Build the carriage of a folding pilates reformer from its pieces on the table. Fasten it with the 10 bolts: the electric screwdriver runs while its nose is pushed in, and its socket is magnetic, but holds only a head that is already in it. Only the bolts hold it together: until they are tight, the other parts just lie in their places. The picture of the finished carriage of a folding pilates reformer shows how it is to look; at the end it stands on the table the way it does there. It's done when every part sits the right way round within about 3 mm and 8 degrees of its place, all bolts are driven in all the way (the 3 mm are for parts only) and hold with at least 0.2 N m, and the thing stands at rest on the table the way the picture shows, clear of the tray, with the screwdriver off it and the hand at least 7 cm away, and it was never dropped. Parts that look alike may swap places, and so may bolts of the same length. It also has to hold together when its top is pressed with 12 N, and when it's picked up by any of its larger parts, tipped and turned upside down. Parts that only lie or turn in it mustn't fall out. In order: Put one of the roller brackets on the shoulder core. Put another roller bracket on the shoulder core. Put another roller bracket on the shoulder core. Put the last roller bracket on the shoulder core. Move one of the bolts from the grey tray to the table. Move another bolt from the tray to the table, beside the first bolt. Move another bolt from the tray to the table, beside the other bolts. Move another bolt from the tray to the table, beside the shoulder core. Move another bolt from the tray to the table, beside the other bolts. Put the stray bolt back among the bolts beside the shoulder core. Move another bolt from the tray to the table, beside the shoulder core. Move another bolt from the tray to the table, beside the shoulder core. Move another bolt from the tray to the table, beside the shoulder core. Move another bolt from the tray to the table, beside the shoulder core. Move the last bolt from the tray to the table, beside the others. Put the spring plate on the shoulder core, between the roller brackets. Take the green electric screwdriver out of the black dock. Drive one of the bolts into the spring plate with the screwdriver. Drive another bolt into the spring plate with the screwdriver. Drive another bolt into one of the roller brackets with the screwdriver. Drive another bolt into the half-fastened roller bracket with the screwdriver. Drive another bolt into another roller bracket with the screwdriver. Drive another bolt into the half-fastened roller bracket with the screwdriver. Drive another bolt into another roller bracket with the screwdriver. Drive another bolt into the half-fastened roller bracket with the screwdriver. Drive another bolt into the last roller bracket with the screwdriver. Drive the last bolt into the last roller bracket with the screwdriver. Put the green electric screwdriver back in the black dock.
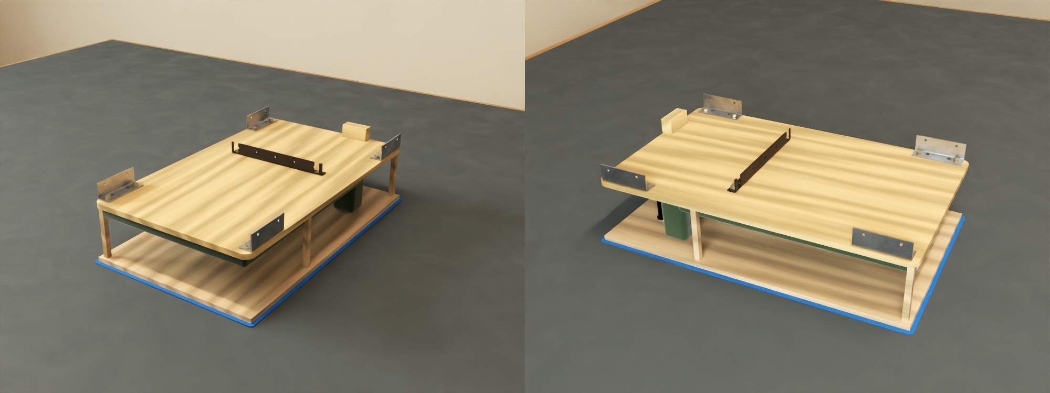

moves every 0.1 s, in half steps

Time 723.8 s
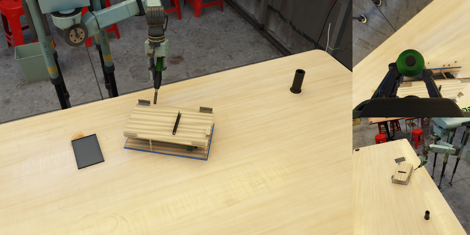C543 R473707541499598483596496474030e455672637

R498504502
R498502500
R498502500
R498502500
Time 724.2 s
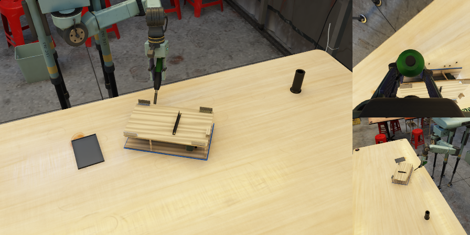C543 R472708541499598483596496474030e455672637

R500504500
R500498500
hold
hold
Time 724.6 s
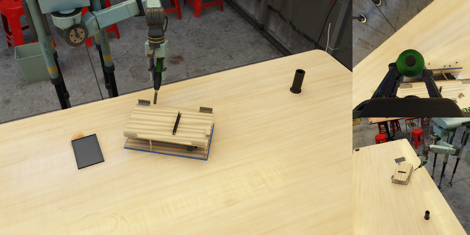C543 R472708542499598483596496474030e455672637

hold
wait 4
R500496502
R502494502
R502488500502502500500
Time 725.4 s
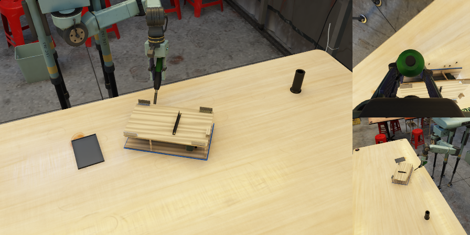C543 R473707542499598483596496474030e455672637

R501480496501506496500
R505462493500518490500
R508446488501534482500
R511430482503554471500
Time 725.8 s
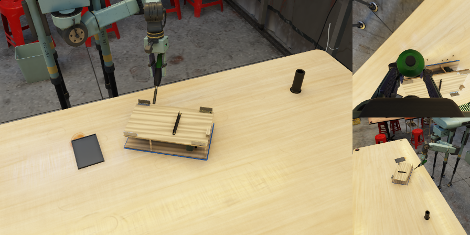C543 R473702541502599483593492465030e456668635

R512422476508568462500e502446475
R509410468513580455500e492418475
R502408463517584455500
R491412447523586454500
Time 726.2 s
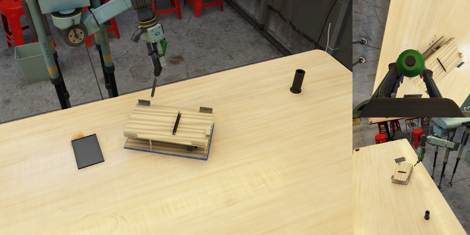C543 R475683534524596484552473419030e455654629

R482430432527582455500
R472450418529576457500
R461470415530566460500e514468413
R458490420527556467500e518486412
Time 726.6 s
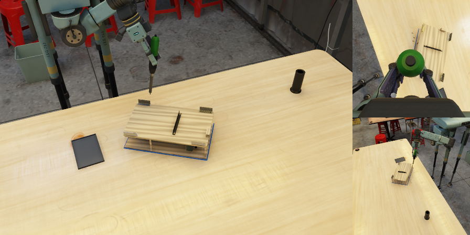C543 R470672519544589485495486401030e457644613

R460504432522544474500
R472510454515528483500
R482510475509516490500
R490510490504508497500
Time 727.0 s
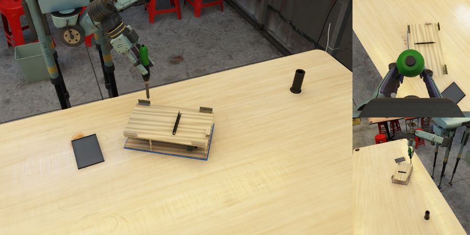C543 R464674508553584485471501404030e458642602

R496510499
R498508502
hold
hold
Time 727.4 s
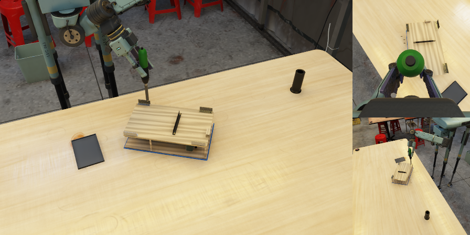C543 R463676508552584484470501405030e458642602

hold
hold
hold
hold
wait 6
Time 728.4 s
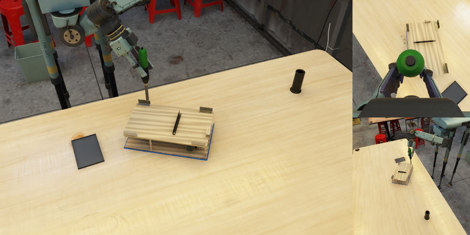C543 R463676508552584484470501405030e458642602

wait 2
R500500500
R500502498
R500506498
R502508498
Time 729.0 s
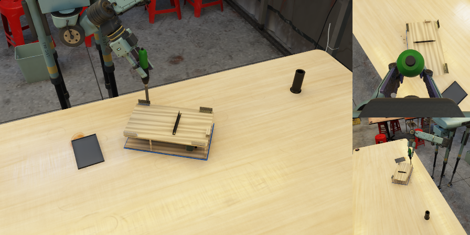C543 R463676508552584484470501405030e459643601

R502508498
R500508500
R498506500
R498504500
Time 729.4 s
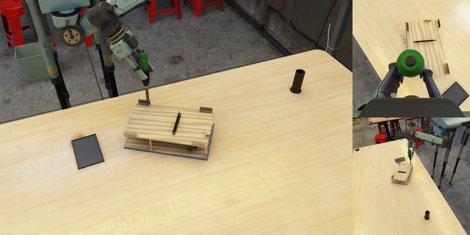C543 R463678507552584484470501405030e459643601

R500504500
R500504502
hold
R500500502
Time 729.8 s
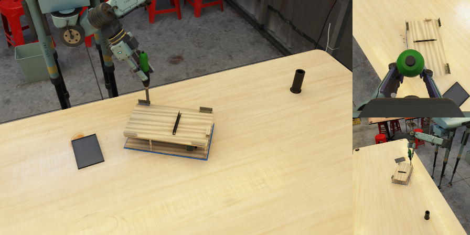C543 R464679508552584484470501405030e459644602

hold
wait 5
R498500500
hold
R498502502
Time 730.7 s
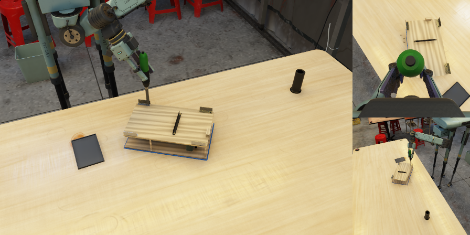C543 R463680508552584484470501405030e459644602

R498502502
R498502502
R498502500
R500504500
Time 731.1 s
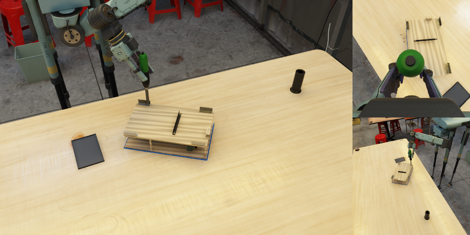C543 R463681508553584484470501405030e459644602

R500504500
R500504500
hold
hold
R500498500
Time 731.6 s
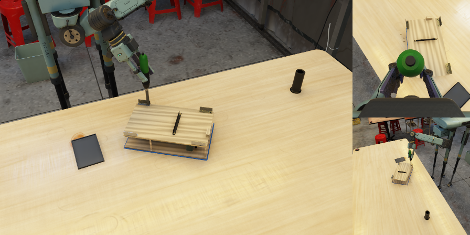C543 R463681508553584484470501405030e459645602

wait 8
R500500500
hold
R500502498
R500504498
R500508498
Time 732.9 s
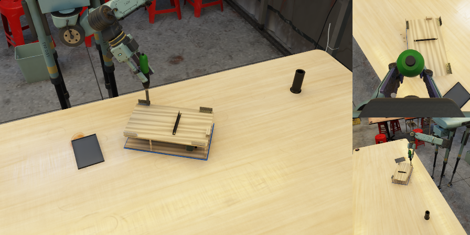C543 R463682508553584485470501405030e459644602

R500510498
R500512500
R502512500
hold
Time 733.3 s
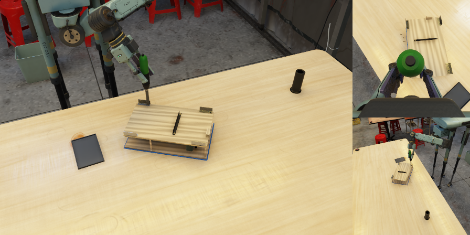C543 R463682508553584485470501405030e460645602

R502510498
R502510500
hold
hold
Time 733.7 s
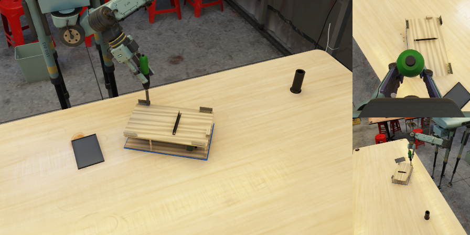C543 R463683508553584485470501405030e460645602

hold
R502510500
hold
hold
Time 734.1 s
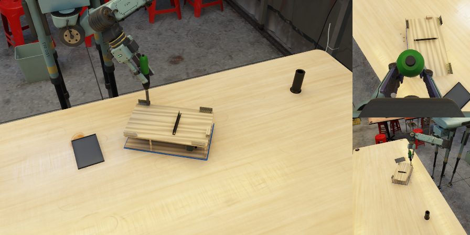C543 R463683508552584485470501405030e460645602

R500510500
hold
hold
R502512500
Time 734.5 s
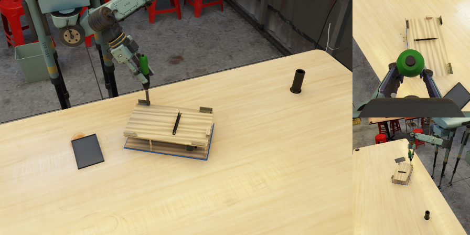C543 R463683508553584484470501405030e460645602

hold
R502510500
hold
R500510500
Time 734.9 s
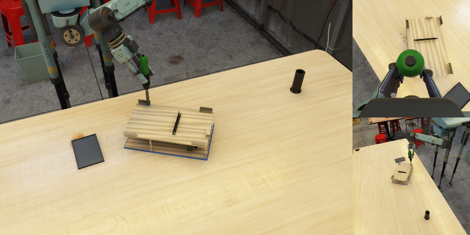C543 R463683508553584484470501405030e460645602

hold
hold
R502510500
hold
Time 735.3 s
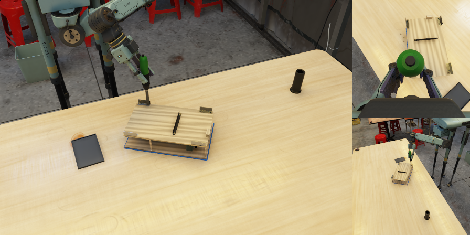C543 R463683508553584484470501405030e460645602

hold
hold
R502510500
hold
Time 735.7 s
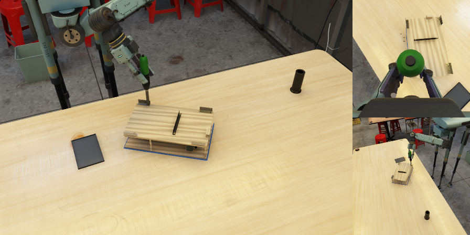C543 R463683508553584484470501405030e460645602

hold
hold
R500512500
hold
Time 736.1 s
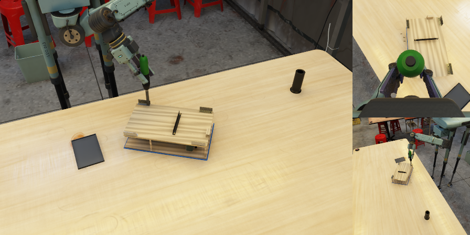C543 R463683508553583485471501404030e460645602

hold
hold
hold
hold
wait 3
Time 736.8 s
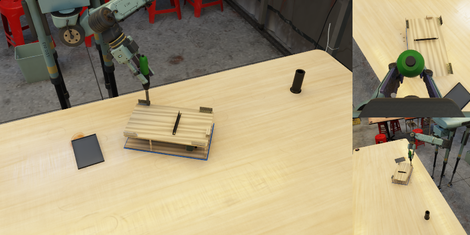C543 R463683508553583484470501404030e460645602

hold
hold
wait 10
R502510500
R502508498
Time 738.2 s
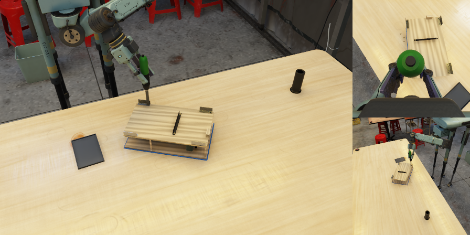C543 R463683508553583484470501404030e460645602

R502504498
R500498500
R500490500
R500478500
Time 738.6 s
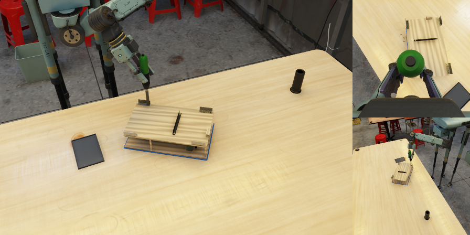C543 R463682508553584485470501404030e460645602

R504466501498498500500
R510456510494494503500
R521462527490486510500
R536470547481476517500
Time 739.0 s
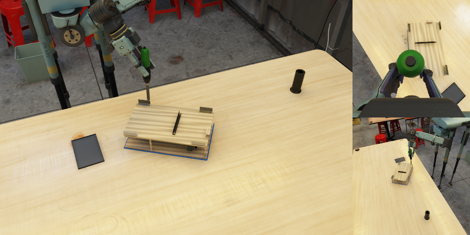C543 R466675510550585484475497403030e459643605

R549482565474464525500
R558498581469452532500
R560516589466444538500
R554538590467440542500e482560598
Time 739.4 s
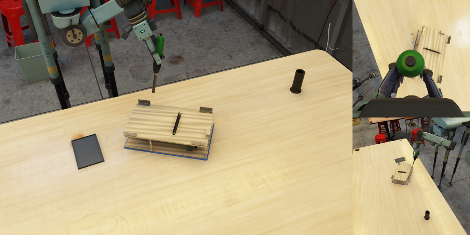C543 R477674525537590479509474404030e458653622

R543558586469436546500e472552596
R530578582470428550500
R519590574473424555500
R506596560477424557500
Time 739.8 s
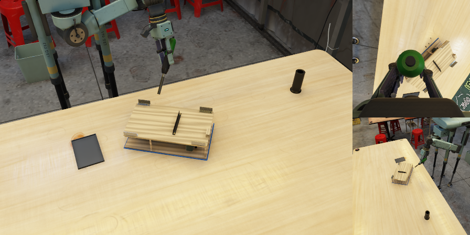C543 R484689542516594471563468430030e453667640

R500594549483428556500
R496584535490438548500
R494570527493450542500
R497548517496468527500
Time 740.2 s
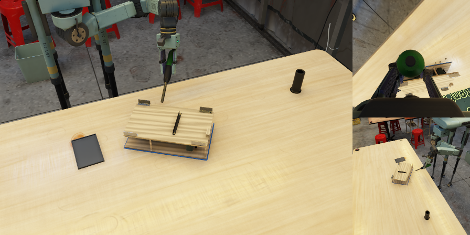C543 R483707550497594465594492468030e448681648

R497530509499480516500
R498516502
hold
hold
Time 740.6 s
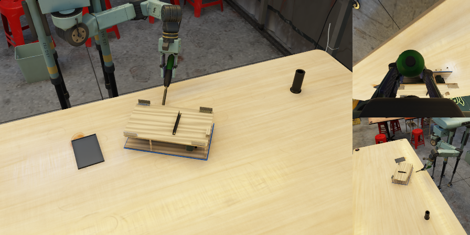C543 R483712551493593464597499477030e447684649

hold
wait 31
R500500500
R500500498
R499500496
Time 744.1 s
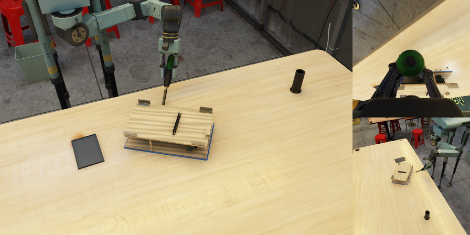C543 R483712551493593464597499477030e448684649

R497500492
R496502489
R496504487
R497504484
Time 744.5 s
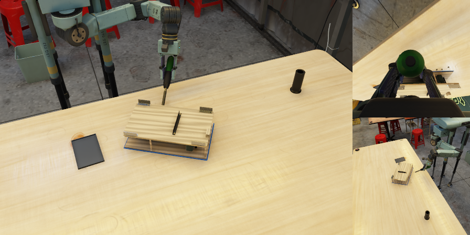C543 R482713549493593464597498477030e448684648

R495502485
R495498485
R495496485
R497498484
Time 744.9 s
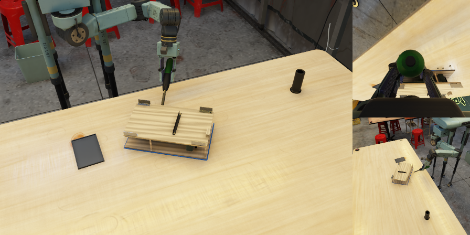C543 R481713546493593464597499477030e450683646

R497498484
R497498482
R495498483
R495498485
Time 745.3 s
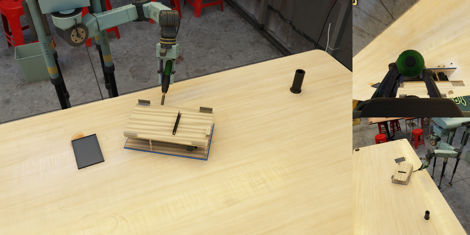C543 R481713542493593464597499477030e452683644

R498498488499496504500
R499500492500492510500
R499502496503486520500
R500502498505482528500
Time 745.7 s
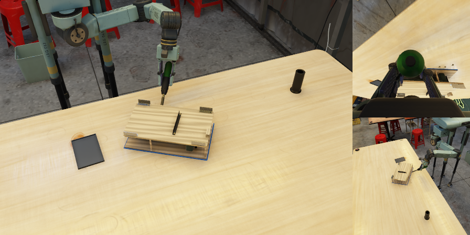C543 R480714540488593465598506482030e453683641

R502500500507480529500
R502502500506482525500
R500502500502490514500
R500504498498500500500
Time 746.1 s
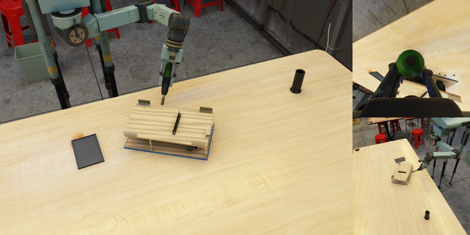C543 R481714540476591466597523494030e455683638

R500504500496510487500
R500506500492516477500
R500506502488522467500
R500506502487528462500
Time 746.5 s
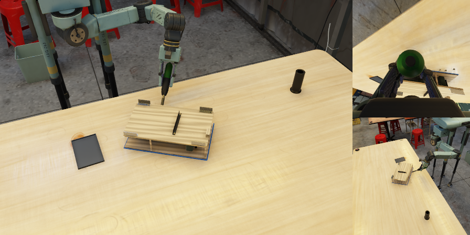C543 R481715540486591462598508483030e453685642

R500502500491530457500
R500500500491530457500
R500498498492530455500
R500496498495530458500
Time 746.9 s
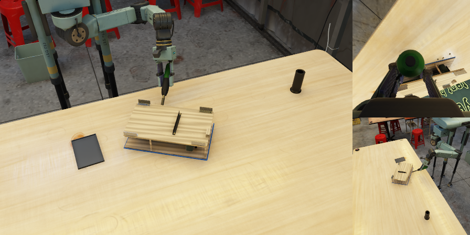C543 R481715541504590457592480466030e448689648

R497494496497526460500
R497496496498522466500
R497496496498518474500
R499496496500512486500
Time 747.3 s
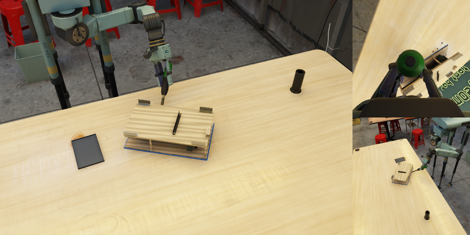C543 R480714540521585452574454451030e444691652

R499498494
R499498494500500500500
R499500496501494508500
R500502498501490516500
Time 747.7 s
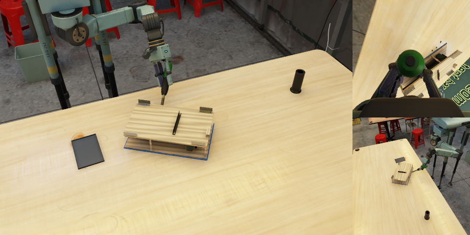C543 R480714540521586453573454450030e445690651

R500502498502484524500
R499502496503482528500
R497500496505478532500
R497502496505478532500
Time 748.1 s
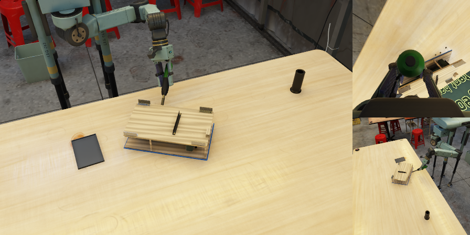C543 R481714540511590457586470459030e448687648

R497500496507480529500
R498498498506484523500
R496494503507488517500
R495488505510490510500
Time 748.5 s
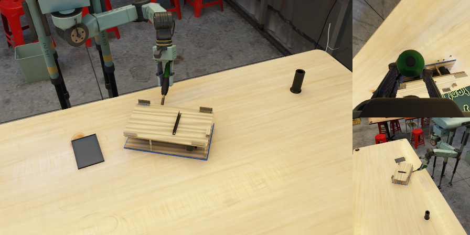C543 R480714540501593463594487469030e451684644

R495478505515492506500
R492472503519494503500
R492470501521496503500
R492472499520496501500
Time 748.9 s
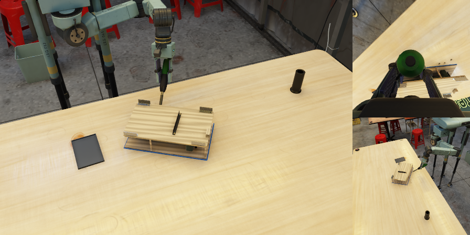C543 R479709540499597475596493472030e454674639

R496478501516496499500
R496484501510496500500
R498492500504498501500
R500496500
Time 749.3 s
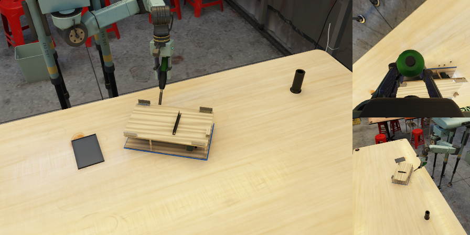C543 R478706540500599483596496473030e456669635

hold
hold
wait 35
Re504506497
Re507524493
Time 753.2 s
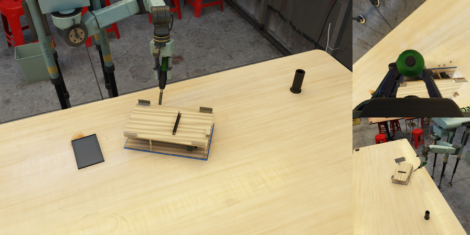C543 R478706540499599483596496473030e456669635

Re510540488
Re510546488
R502500502497506496500
R505508503492514491500
